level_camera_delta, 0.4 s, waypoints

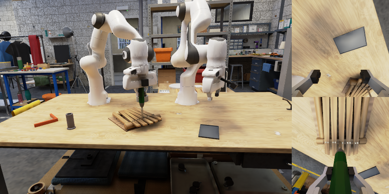R -34 244 978, 1 100 -1, 83 0 56, 29. L 338 256 909, 0 100 1, -65 0 -76, 80. Camera 436, -1 26 96, 100 4 0

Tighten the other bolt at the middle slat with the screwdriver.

R500496500500496500471 L500500500
